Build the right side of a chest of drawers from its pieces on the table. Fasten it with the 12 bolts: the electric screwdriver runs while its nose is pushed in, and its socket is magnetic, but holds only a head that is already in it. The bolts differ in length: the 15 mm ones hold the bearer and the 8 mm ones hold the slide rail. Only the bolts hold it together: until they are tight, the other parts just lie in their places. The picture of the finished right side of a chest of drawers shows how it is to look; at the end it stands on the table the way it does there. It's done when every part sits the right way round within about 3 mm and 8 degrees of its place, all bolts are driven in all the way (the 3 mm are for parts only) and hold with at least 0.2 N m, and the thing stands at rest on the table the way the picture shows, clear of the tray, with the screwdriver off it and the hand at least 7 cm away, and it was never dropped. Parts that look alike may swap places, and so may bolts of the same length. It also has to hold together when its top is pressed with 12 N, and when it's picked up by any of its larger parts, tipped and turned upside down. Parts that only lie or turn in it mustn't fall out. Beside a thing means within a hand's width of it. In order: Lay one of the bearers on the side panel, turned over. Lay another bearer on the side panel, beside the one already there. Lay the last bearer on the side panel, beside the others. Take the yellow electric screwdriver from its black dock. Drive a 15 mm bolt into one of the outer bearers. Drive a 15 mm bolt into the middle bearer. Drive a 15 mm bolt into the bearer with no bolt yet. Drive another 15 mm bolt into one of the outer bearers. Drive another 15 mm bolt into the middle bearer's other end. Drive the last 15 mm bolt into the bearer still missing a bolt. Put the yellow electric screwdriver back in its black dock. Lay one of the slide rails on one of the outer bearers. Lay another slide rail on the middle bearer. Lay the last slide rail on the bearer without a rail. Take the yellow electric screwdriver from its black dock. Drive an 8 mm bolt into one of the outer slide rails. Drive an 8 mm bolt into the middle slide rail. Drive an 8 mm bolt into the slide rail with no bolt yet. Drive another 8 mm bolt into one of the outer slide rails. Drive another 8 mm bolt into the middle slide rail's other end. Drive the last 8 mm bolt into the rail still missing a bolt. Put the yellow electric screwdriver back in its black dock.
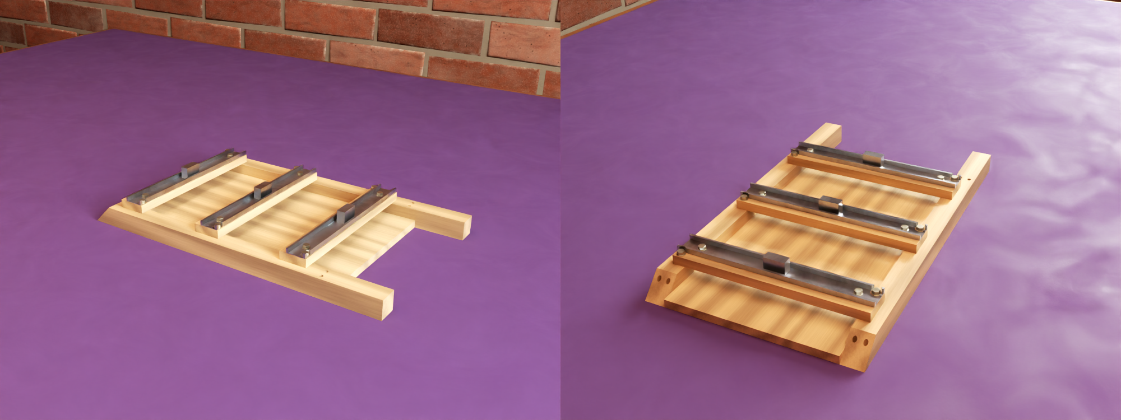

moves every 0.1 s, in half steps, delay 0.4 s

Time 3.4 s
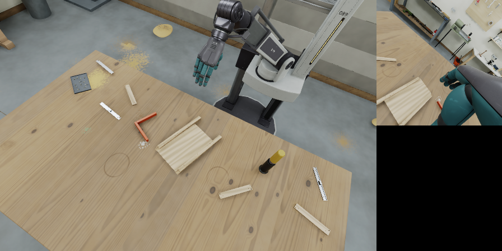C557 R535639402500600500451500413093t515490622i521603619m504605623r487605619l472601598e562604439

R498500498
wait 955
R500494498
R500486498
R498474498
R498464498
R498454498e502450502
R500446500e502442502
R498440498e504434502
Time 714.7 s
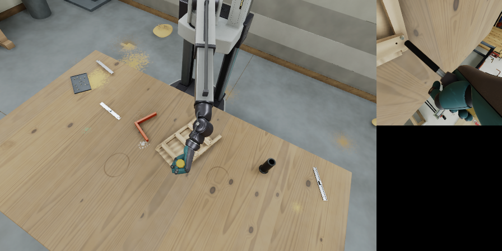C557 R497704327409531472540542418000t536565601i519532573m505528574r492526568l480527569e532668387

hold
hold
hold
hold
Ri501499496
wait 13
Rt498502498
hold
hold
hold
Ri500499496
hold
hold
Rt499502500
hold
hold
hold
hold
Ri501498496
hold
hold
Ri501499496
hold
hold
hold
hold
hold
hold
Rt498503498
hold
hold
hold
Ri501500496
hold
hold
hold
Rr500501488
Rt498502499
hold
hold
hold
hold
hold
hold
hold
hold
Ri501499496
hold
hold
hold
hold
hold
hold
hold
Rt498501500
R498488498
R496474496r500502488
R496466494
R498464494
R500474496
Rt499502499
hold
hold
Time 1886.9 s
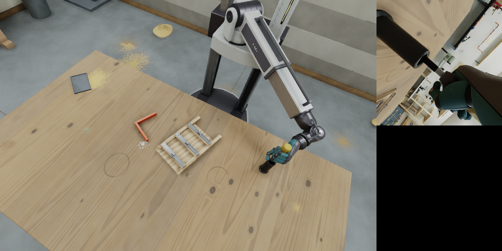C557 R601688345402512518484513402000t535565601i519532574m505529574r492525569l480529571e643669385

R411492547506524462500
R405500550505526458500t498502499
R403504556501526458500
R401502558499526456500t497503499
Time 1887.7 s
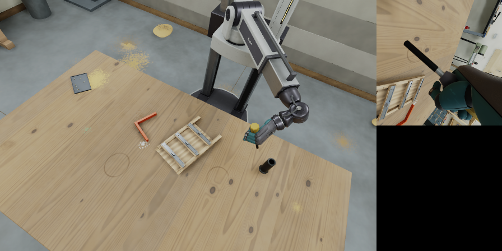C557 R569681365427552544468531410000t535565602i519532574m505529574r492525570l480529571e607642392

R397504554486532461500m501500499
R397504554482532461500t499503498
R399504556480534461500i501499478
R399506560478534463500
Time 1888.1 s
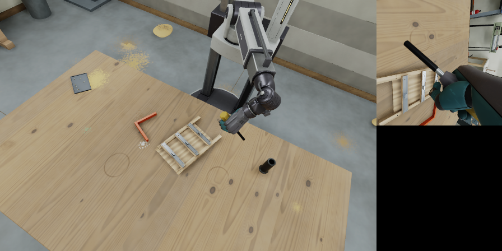C557 R549683376458574552460537416000t534565602i519532574m505529574r492525570l480529571e579634399

R398504562476536465500
R398504562474536467500
R397504560472538470500t499504498m499500498
R400506562472538470500t499501500
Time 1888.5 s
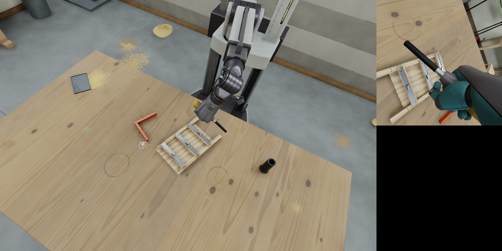C557 R529685388493588547451538422000t535565602i519532574m506529574r492526570l480529571e551630412

R400508564470540472500
R402510566470540474500r500504487
R406508564469542478500t499501499
R408508566469542478500
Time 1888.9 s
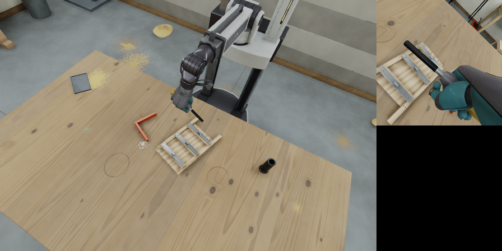C557 R509687401526593526440537429000t535565602i519531574m505529574r492526570l480529571e525631430

R406510568467544480500
R406512566467546482500
R406512566467546482500
R408514562467546484500
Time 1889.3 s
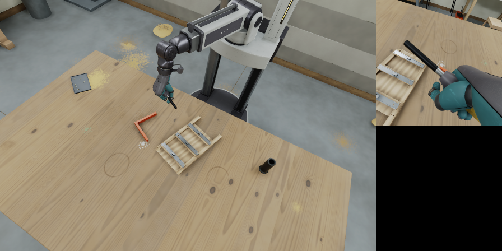C557 R490688413547588493427535442000t535564602i519531573m505529574r492526570l480529571e505636451

R409514560465548486500m500501499
R411512559465550488500
R415512559465550488500
R417514559465550490500
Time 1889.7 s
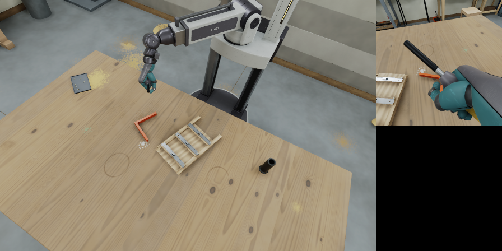C557 R470691426550574456415534460000t535564602i519531573m505529574r492526570l480529571e491644472

R417516559467552490500m501500499r499504487
R419516555467552492500l502498478
R421514549468550494500i501500479
R427514544470548494500
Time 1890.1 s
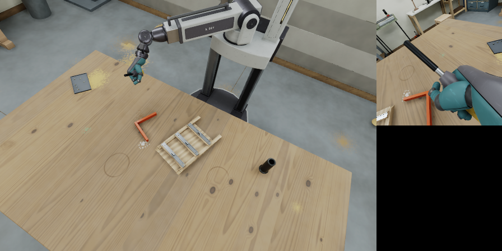C557 R451692437535554423408535483000t535564602i519531573m505529574r492526570l480529571e484654489

R434512542472544494500
R444508535478538497500
R452506529482530497500i500500480
R467504516490520499500m499500499
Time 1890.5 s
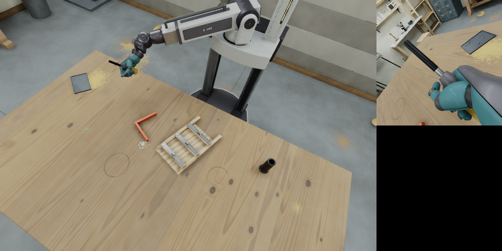C557 R433695448506530405408539507000t535564602i519531573m506529574r492526569l480529571e481665498

R486502505496510498500
R500500496
hold
R502500496504500502500
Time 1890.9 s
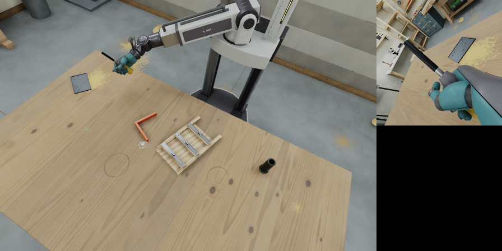C557 R422696456485516402412544521000t535564602i519531573m506529574r492526569l480529571e479671501

hold
R500500496502500500500r500504488
hold
R500498498
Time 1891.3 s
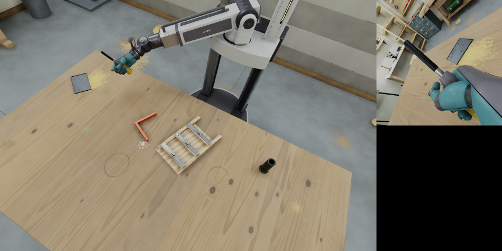C557 R422696456484516403413544522000t535564602i519531573m505529574r492526569l480529571e479671501

hold
hold
R500500498i501500481m501500499
hold
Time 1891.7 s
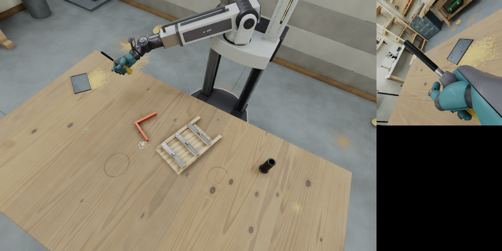C557 R422696455484516403413544522000t535564602i519531573m505529574r492526569l480529571e479671501

hold
Rr499504488
Rl503498477
hold
hold
Rm499499499
hold
hold
Rm500500499l502498477
hold
hold
Ri500500482m500501499
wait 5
Rl503498477
hold
hold
Rm501500498
Rr500504488
hold
hold
hold
Ri501500483
hold
Rm499500499
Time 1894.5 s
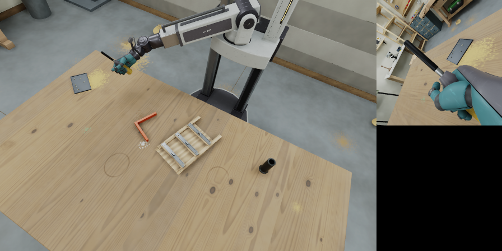C557 R422696455484516403413544522000t535564602i519531573m505529574r492526570l480528571e479671501

hold
Rl502498477
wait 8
Rm501500499r499504488l503498477
hold
Ri500500484
hold
hold
hold
hold
hold
Rm499500499
hold
hold
Rl502498477
hold
hold
hold
hold
Rm501501499
hold
Rl503498477
Ri501500485
Rr500504488
hold
Rm500500499
hold
hold
hold
Rm499500498
hold
hold
hold
Rm500499499
hold
hold
hold
Ri500500485
Rm501500498l502498477
hold
hold
Rr499504488
hold
Rm500501499
hold
hold
Rl503498477
hold
hold
hold
hold
hold
Ri501500486m499500498
hold
hold
hold
hold
hold
hold
hold
Ri500499486m501499499
Rr500504488
Rl502498477
hold
hold
hold
Rm500500498
hold
hold
Rm500501499l503498477
hold
hold
hold
hold
hold
hold
hold
Rm499500498
hold
hold
Rl502498477
hold
Rr499504487
Rm501500498
hold
hold
hold
hold
Rl503498477
Rm500499499
hold
hold
hold
hold
hold
Rm500500498
hold
hold
Rm500501499
hold
Ri501498487
Rl502498477
hold
hold
hold
hold
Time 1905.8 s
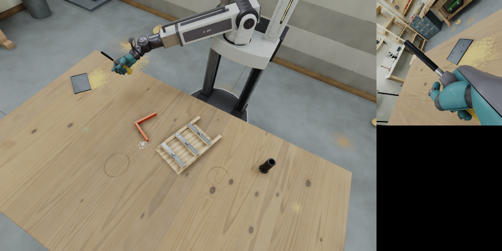C557 R422696455484516403413544522000t535564602i519531573m506529574r492526569l480528571e479671501

hold
Rm499500498
Rr500504488l503498477
hold
hold
hold
Ri500499486m501500498
hold
hold
hold
hold
hold
hold
hold
hold
hold
hold
Rm500499499l502498477
hold
hold
hold
Rm500500498
Rr499504487
hold
hold
Rl503498477
hold
Rm500501499
hold
hold
hold
hold
hold
hold
hold
Rm499500498
hold
hold
Rm500500498
Rl502498477
Rm501500498
hold
hold
Rr500504487
hold
Rl503498477
hold
hold
hold
hold
hold
hold
hold
hold
hold
Rm500499499
hold
hold
hold
Rm500500498
hold
hold
hold
hold
Rm500501498l502498477
hold
Ri500498487
Rm500500499
hold
Rr499504487
hold
hold
Rl503498477
hold
hold
hold
hold
hold
hold
hold
hold
Ri501499487
hold
hold
hold
hold
hold
hold
hold
Rl502498477
hold
hold
Ri500499487m500500498r500504488
hold
hold
hold
Rl503498477
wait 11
Rr499504487
hold
hold
hold
Rl502498477
hold
hold
hold
hold
hold
Rl503498477
Rm499499498
Rr500504487
hold
hold
Rm501500498
hold
hold
Rm500500499
hold
hold
Rm500501499
hold
hold
hold
Ri501499487
hold
hold
hold
Rm500500498
hold
Rl502498477
hold
hold
hold
Rm501500498
hold
hold
Ri500500487l503498477
Rr499504487
hold
Rm499499498
Ri500499487
hold
hold
hold
hold
Rm500500499
hold
hold
Rl502498477
Rm500501498
Ri501499487
Rm501501498
hold
hold
Rl503498477
Rm500500499
hold
hold
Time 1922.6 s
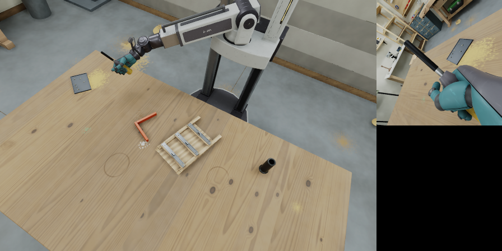C557 R422696455484516403413544522000t535564602i519532573m506529574r492526569l480528571e479671501

hold
Rr500504487
hold
Rm499499498
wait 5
Ri500499488
Rm501500499
hold
hold
hold
hold
Rl502498477
Rm500501498
hold
hold
hold
hold
B500497500
Rl503498477 B500491500
B500481500
Rm499500499 B500472500
Ri500498488 B500463500
B500455501
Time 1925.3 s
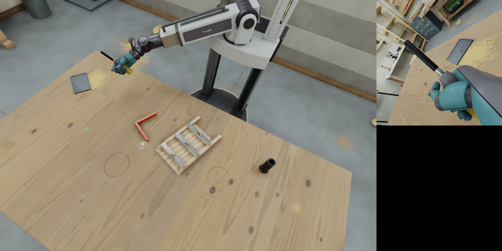C557 R421696456484516403413543522000t535564602i519532573m506529574r492526569l480528571e478671502

B500448501
B500441501
Rr499504488 B500437500
Rm501499498 B500435500
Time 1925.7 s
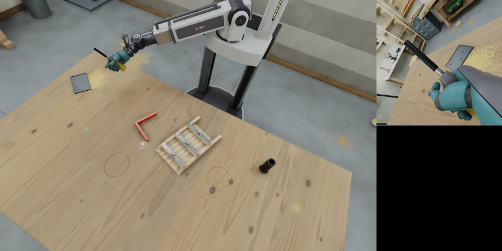C557 R408696463484516403413544522000t535564602i519531574m505529574r492526569l480528571e465671509

B500433501
B501432501
Ri501499488 B501434501
Rl502498477 B500437500
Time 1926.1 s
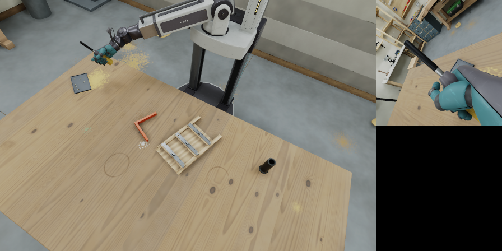C557 R385696476484516403413544522000t535564602i519531574m505529574r492526570l480528571e443671522

B500441500
B500447501
Rm500500498 B500454501
B500461500
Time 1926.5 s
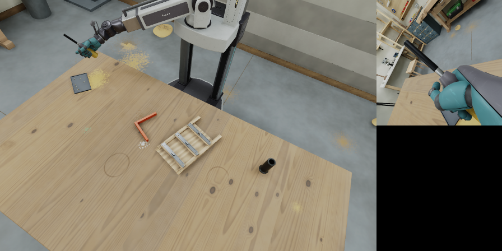C557 R361696489484516403413544521000t535564602i519531574m506528574r491526570l480528571e419671535

B500469500
Rm500501499l503498477 B500479500
Rr500504487 B500489500
hold
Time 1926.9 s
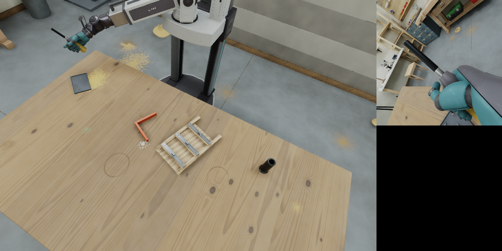C557 R344696499484516403413544521000t535564602i519531574m506528574r491526570l480528571e401671545

hold
Ri500499488m500500498
hold
hold
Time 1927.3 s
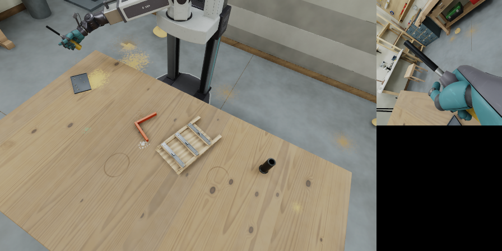C557 R339696502484516403413544521000t535564602i519531574m506529574r492526570l480528571e396671547

hold
hold
Rr499504487
hold
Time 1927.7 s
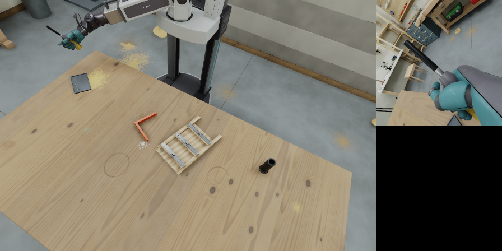C557 R339696502484516403413544521000t535564602i519531574m506529574r492526569l480528571e396671547

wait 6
R506500494504500496500
R525498478511498481500m499499498
R544498461518498467500
R559502450523498455500i501499488
R569508444529498448500m500500498r500504487
R574514437531498444500
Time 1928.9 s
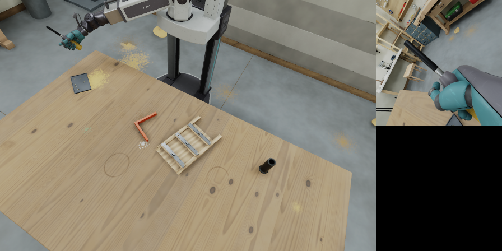C557 R341696500486519403415548522000t535564602i519531573m505529574r491526569l480528571e397669546

R578520433533496442500l502498477
R576526435533496442500m501500498
R573530442533496442500
R573534442531496444500
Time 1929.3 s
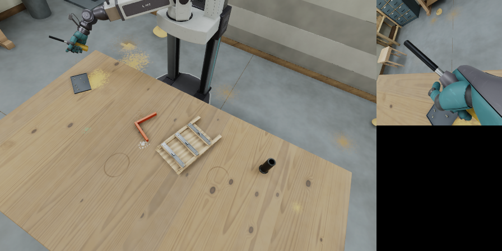C557 R356698489497539408436570531000t535564602i519531573m505528574r492526569l480528570e401657533

R571540440529496444500
R569546442529494446500m500500499
R563550450525494452500l503498477
R552554459520496461500
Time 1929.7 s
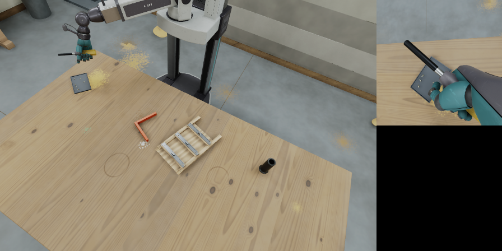C557 R372705477518555418467582547000t535564602i519531573m506529574r492526569l480528570e398652516

R540554466516498469500
R525552476511498479500
R513544485505498488500m500501499
R504526494
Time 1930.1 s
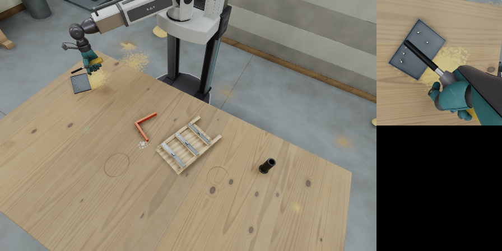C557 R386716467539559429493579561000t536564602i519531573m506529574r492526569l480528570e393659499

Ri500499489
hold
Rr499504487
hold
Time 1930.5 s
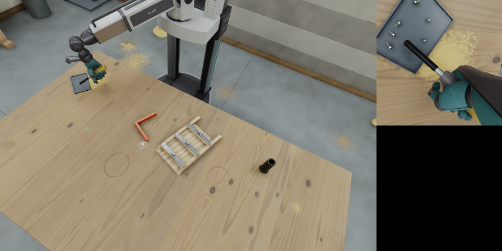C557 R390725464545557432501576565000t536564602i519531573m506529574r492526569l480528570e391668494

hold
hold
hold
Rm499500499
hold
hold
Rm500499499
hold
hold
hold
Rm501500499l502498477
hold
hold
hold
hold
hold
Rm500501499
Rr500504487
Ri501499490
Rl503499477
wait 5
Rm499500498
hold
hold
Rl502498477
Rr499504487
Ri500499490
hold
Rm501499499
hold
hold
hold
hold
Rm500500499
hold
hold
hold
hold
Rm500501499
hold
Rl503499477
hold
hold
hold
R496500496i501498491
R492502494500500502500
R490504493
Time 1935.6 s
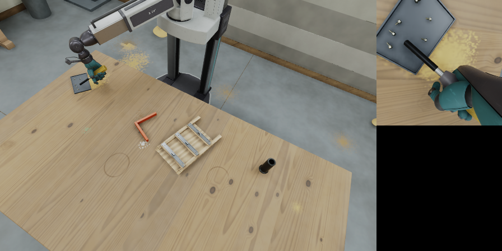C557 R390725464545557432501576565000t535564602i519531573m506529574r492526569l480528570e391668494

R492504492502498502500
R492502494m499500498l502498477
R492502494502500502500
R492504494
R496506496i500499491
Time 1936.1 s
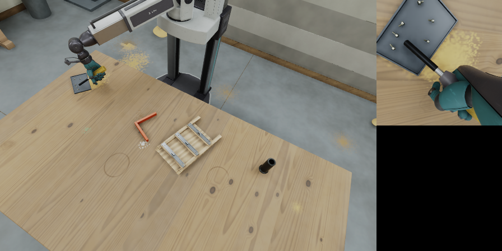C557 R388726463545557432500577564000t536564602i519531574m506529574r492526569l480528570e390669492

R498504498
R500504498m501499499
R498504498r500504486
R498504500
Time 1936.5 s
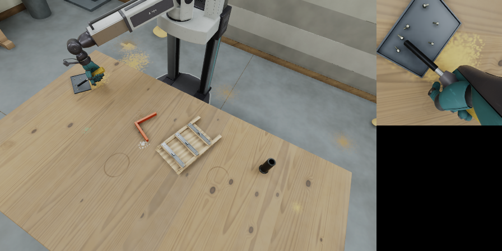C557 R387727462545558432499576565000t536564602i519531574m505529574r492526569l480528570e388669491

R498502500
R498502500
R498502500
R500498500m500500498l503499477
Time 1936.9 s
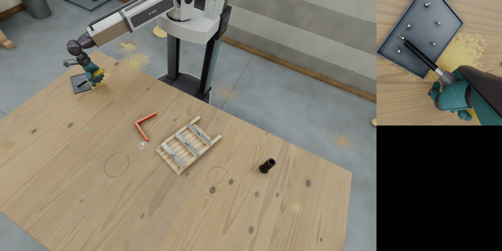C557 R386728461545558432499576565000t535564602i519531573m506528574r492526569l480528570e388670491

R500498500
hold
hold
hold
